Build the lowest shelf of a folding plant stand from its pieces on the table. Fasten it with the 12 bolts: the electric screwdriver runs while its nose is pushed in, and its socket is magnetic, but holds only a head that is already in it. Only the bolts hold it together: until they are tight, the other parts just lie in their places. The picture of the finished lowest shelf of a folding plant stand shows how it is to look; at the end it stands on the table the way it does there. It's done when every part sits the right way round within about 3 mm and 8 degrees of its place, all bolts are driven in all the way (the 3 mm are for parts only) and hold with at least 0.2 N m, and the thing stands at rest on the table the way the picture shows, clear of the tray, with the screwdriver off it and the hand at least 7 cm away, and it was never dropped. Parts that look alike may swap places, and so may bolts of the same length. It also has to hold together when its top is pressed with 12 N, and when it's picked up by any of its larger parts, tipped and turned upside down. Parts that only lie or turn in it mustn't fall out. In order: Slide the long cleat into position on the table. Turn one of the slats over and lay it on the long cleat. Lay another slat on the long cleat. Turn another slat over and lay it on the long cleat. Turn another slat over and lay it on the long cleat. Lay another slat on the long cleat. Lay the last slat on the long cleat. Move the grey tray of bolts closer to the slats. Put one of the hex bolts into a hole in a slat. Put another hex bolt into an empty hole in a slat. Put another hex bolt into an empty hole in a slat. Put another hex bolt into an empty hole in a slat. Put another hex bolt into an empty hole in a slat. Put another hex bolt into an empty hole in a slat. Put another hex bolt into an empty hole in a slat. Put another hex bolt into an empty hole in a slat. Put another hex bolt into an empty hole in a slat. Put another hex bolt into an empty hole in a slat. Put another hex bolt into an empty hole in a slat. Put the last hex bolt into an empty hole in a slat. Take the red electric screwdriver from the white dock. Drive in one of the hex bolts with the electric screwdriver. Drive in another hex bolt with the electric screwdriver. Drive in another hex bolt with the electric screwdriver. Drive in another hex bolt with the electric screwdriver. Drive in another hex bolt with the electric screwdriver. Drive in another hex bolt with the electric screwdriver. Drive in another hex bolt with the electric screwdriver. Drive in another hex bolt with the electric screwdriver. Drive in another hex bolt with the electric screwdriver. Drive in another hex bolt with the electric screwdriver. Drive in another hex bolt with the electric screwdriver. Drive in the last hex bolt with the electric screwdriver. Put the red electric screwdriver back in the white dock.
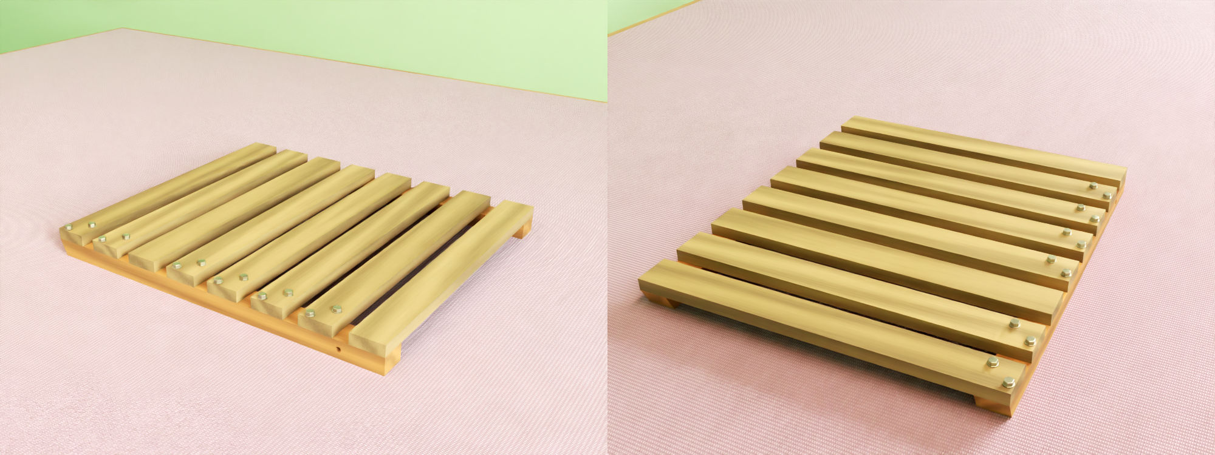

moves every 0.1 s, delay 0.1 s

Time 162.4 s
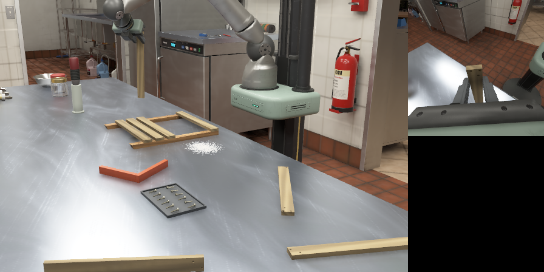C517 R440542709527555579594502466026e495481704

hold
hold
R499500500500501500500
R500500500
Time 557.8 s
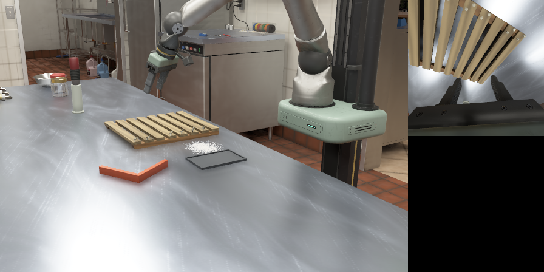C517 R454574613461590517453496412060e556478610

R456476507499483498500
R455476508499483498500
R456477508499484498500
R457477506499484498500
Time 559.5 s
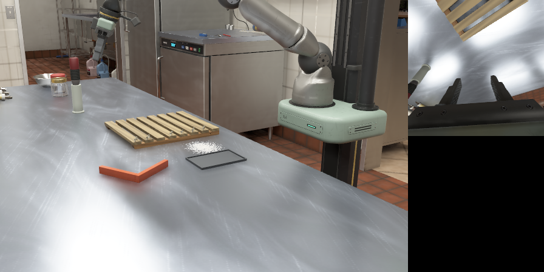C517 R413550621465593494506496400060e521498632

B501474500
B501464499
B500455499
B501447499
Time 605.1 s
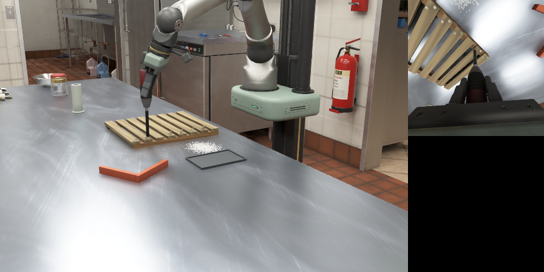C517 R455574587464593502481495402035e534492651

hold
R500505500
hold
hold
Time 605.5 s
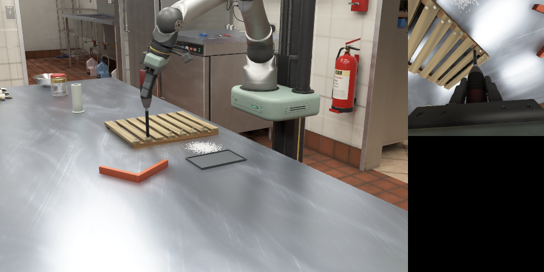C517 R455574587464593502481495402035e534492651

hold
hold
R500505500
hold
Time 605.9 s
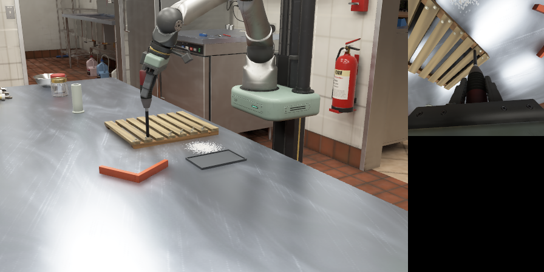C517 R455574587464593502481495402035e534492651

hold
R500505500
hold
R500505500
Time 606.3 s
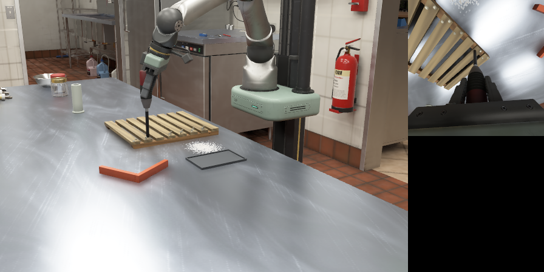C517 R455574587464593502481495402035e534493651

hold
R500505500
hold
hold
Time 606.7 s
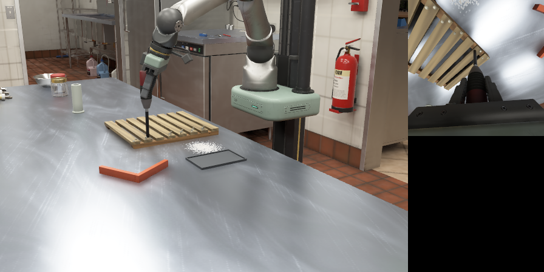C517 R455574587464593502481495402035e534493651

R500505500
hold
hold
R500505500
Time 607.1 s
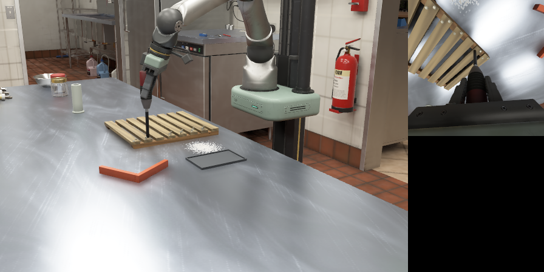C517 R455574587464593502481495402035e534493651

hold
R500506501
hold
hold
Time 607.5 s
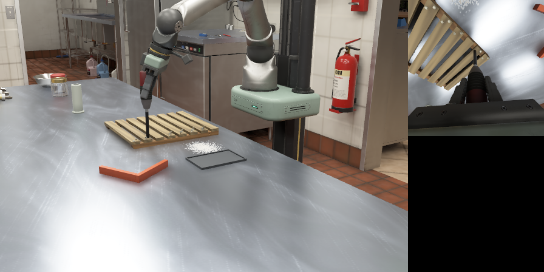C517 R455575587464593502481495402035e534493651

R500505500
hold
hold
hold
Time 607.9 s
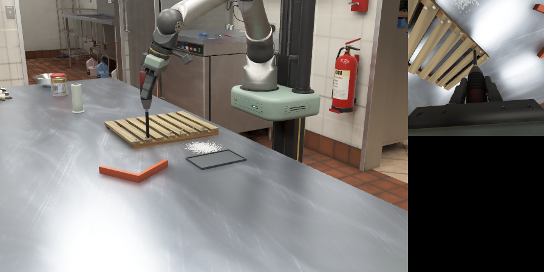C517 R455575587464593502481495402035e534493651

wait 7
R500504500
R500501500
R500499502498500500500
R501499506496500501500
R502500511491500501500
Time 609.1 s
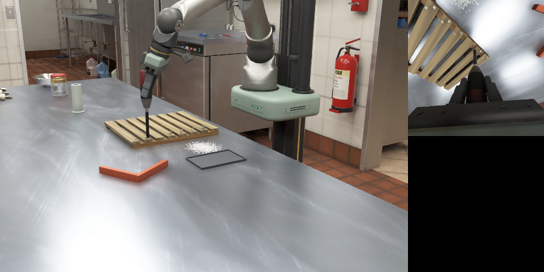C517 R455574588463593500481493402035e534492652

R503501518486500502500
R504502522484500502500
R504504522484501502500
R504505521485500502500
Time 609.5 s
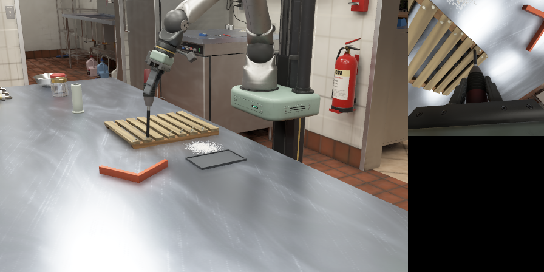C517 R456574594460590482482473405035e537480663

R503506520487500502500
R502503516490500501500
R501499511495500500500
R499493502
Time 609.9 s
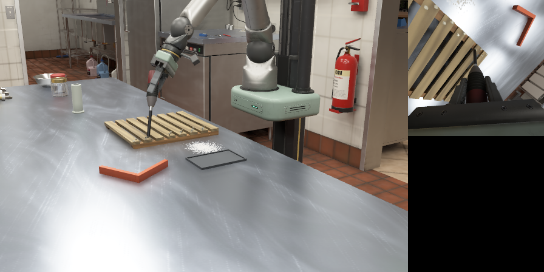C517 R458575603457582461483451415035e535472676

R499487496503500500500
R497484488508500499500
R496485479514500497500
R494488473518500497500
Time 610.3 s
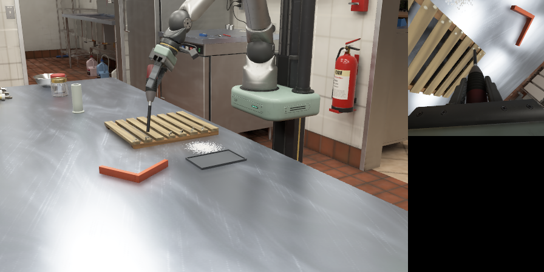C517 R457570600458585468483458411035e537472675

R495491470519500498500
R496494470518500498500
R495498470518500497500
R496500478514500498500
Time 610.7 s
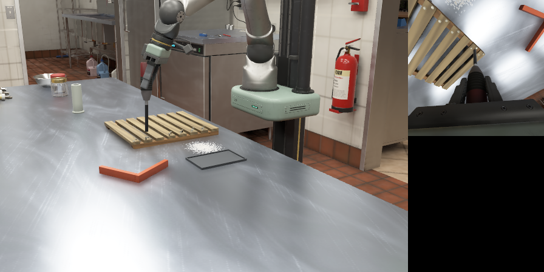C517 R455568587463593494481486403035e536485658

R498500490
hold
R500498500
hold
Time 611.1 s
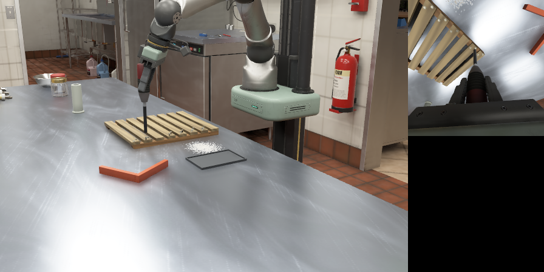C517 R454568583464593502481495402035e532494650

hold
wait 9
R500501500
R500504499
R501505499
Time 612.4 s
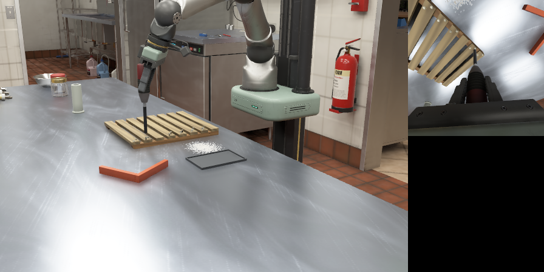C517 R454569583464593502481495402035e532494650

R501505499
R500504500
R499503499
R500502500
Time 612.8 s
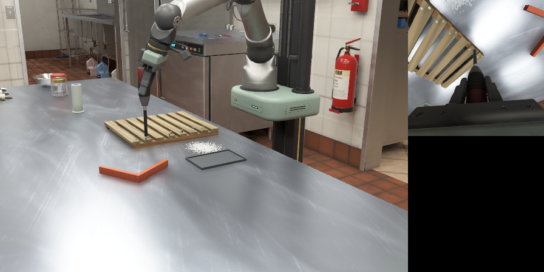C517 R454571583464593502481495402035e532495649

R501502500
R501503500
R500504499
hold
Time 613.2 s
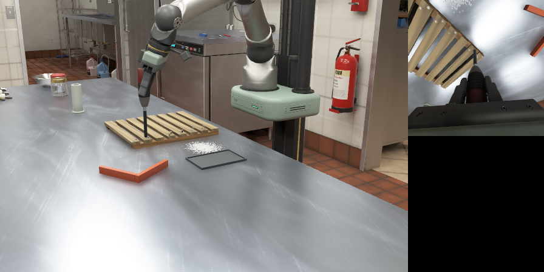C517 R454572583463593502481495402035e532495649

hold
R500504500
hold
R500504500
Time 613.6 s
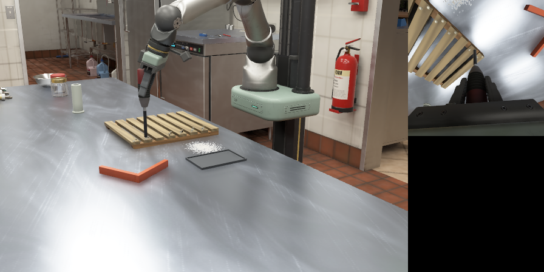C517 R454572582463593502481495402035e532496649

R501504499
hold
R501505500
hold
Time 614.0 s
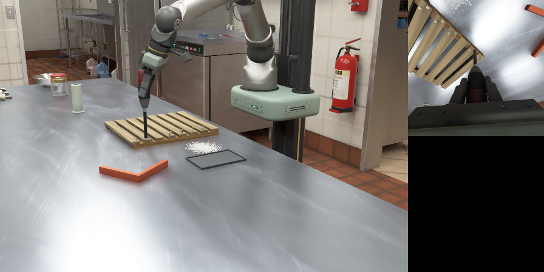C517 R454573582463593503481495402035e532496649

hold
hold
hold
hold
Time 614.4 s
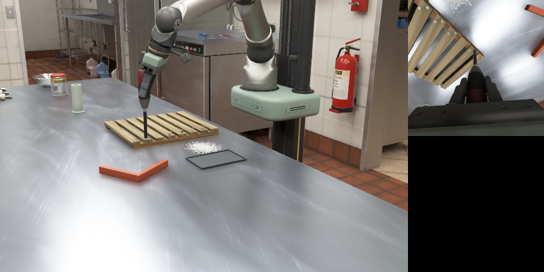C517 R454573583463593502481495402035e532496649

hold
hold
hold
hold
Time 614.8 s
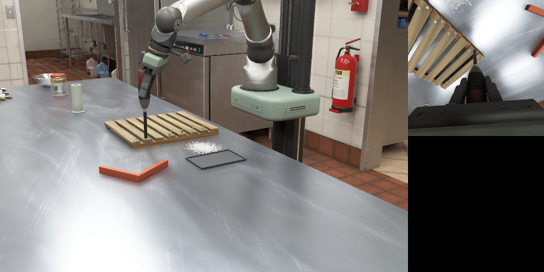C517 R454573583463593502481495402035e532496649

hold
R500505500
R500506500
hold
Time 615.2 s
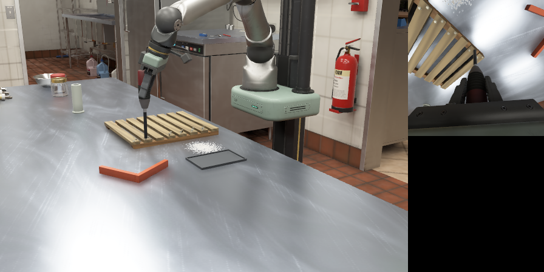C517 R454573583463593502481495402035e532496649

hold
hold
hold
hold
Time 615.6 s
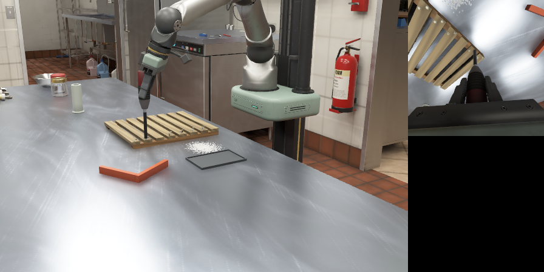C517 R454573583463593502481495402035e532496649

hold
R500505500
hold
hold
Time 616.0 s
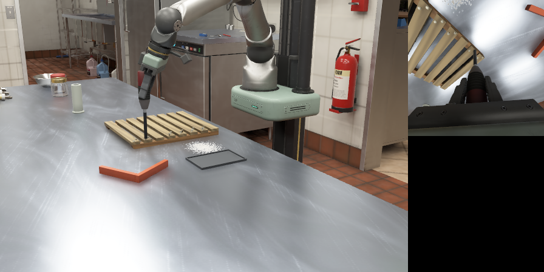C517 R454574583463593502481495402035e532496649

hold
hold
R500505500
hold
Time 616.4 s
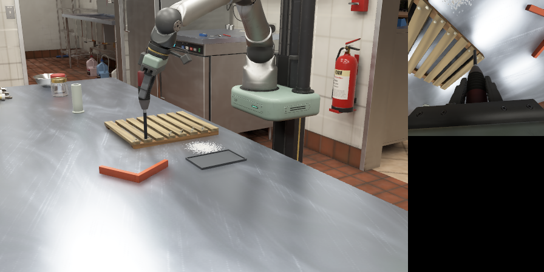C517 R454574583463593502481495402035e532496649

hold
hold
hold
hold
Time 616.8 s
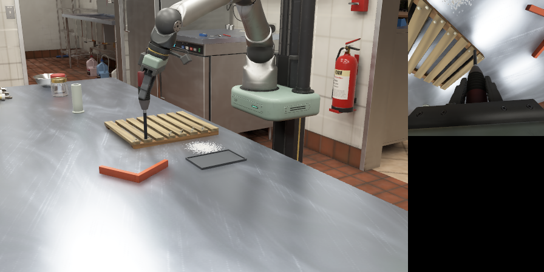C517 R454574583463593502481495402035e532496649

R500505499
hold
hold
R500504500
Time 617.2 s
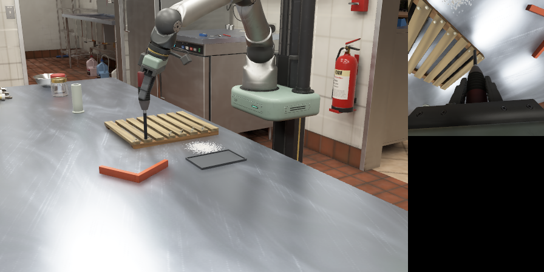C517 R454574582463593502481495402035e532497648

hold
hold
R500505500
hold
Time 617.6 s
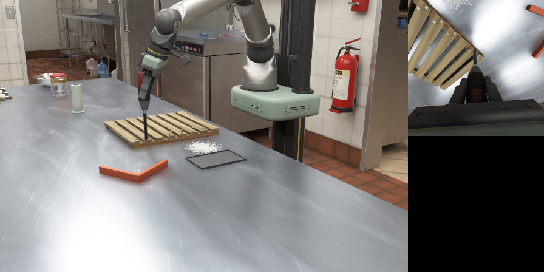C517 R454574582463593502481495402035e532496649

hold
R500505500
hold
hold
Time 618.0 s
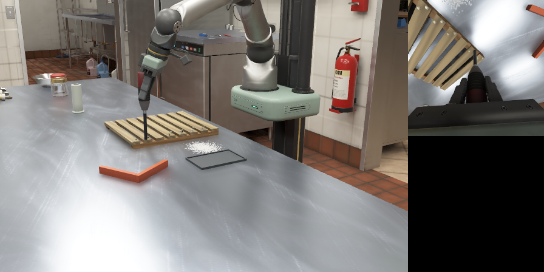C517 R454574582463593502481495402035e532496649

hold
R501505500
hold
hold
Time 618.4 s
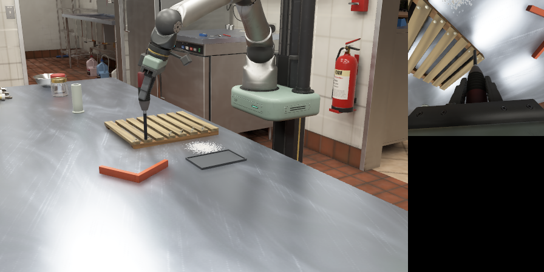C517 R454575582463593502482495402035e532496649

hold
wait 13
R500502500
R500500501499500499500
R501499504497500500500
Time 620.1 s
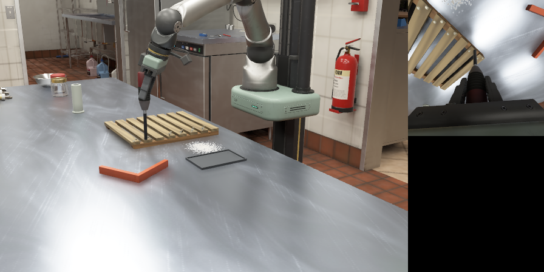C517 R454574583463593502481495402035e532496649

R501499509493500501500
R502500516488500502500
R502501521484500502500
R502502522484500502500
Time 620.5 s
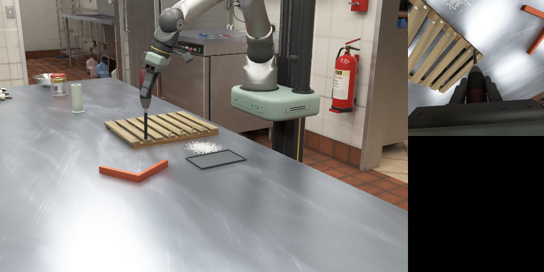C517 R455573588461591487482479404035e535488655

R503503522485501502500
R504504521486501502500
R504504519488500502500
R502500514492500501500
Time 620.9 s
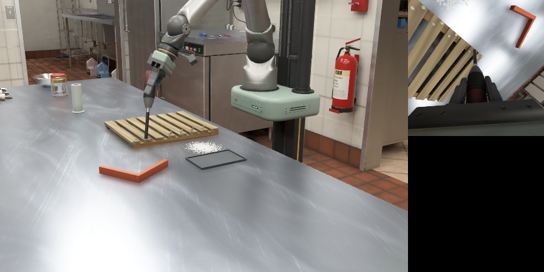C517 R457575596457583464483454413035e536476669

R501496506496500501500
R500490498501500500500
R502485495506500499500
R512483495512500498500
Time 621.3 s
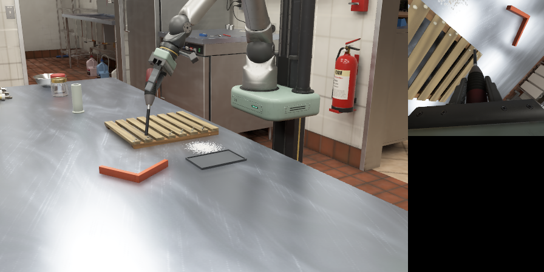C517 R457572598457582462483452414035e535473674

R521485498517500497500
R524488499518500498500
R523492499519501498500
R524497499519501497500
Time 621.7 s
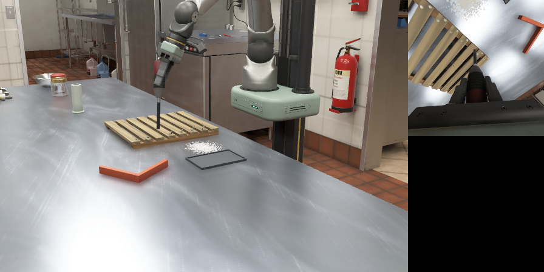C517 R466567598460590484482475405035e543474669

R522500499517500497500
R513501500510500499500
R504500500503500500500
hold
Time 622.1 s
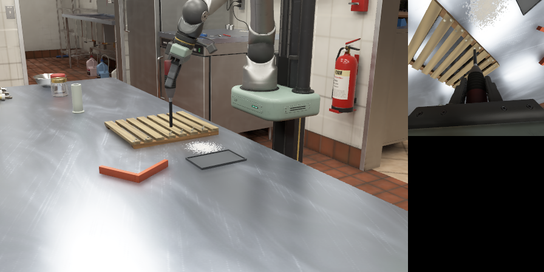C517 R473568597463593502481495402035e547479662

hold
hold
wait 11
R500502500
R500506501
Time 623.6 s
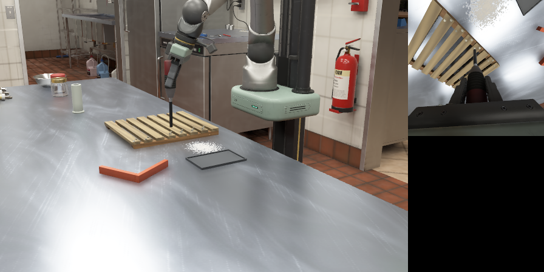C517 R473568597463593502481495402035e547479662

R500507501
R500505500
R501504500
R501503501
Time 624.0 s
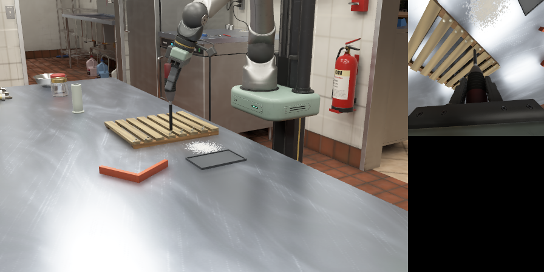C517 R473571597463593502481495402035e547480661

R500503500
R500503500
hold
R500504500
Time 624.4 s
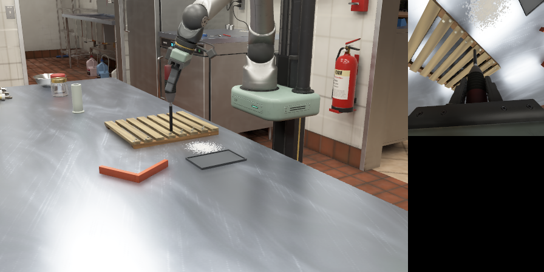C517 R473572598463593502481495402035e547480661

R500504499
R500504499
hold
R500503500
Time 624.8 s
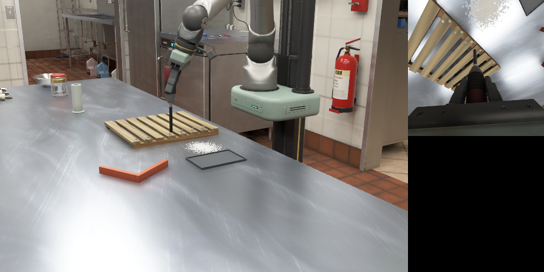C517 R473572597463593502481495402035e547480660

R500504500
hold
R500504500
hold
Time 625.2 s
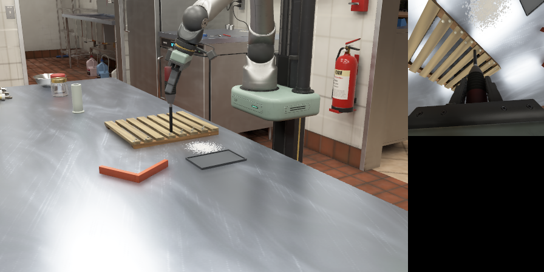C517 R473573597463593502481495402035e547480660

R500504500
hold
hold
hold
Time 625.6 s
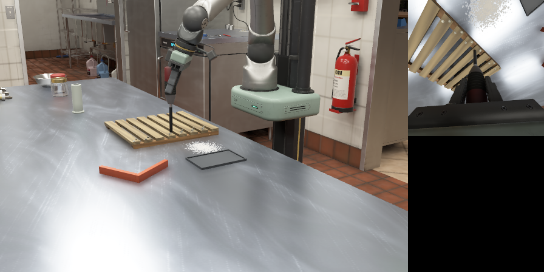C517 R473573597463593502481495402035e547480660

hold
hold
hold
hold
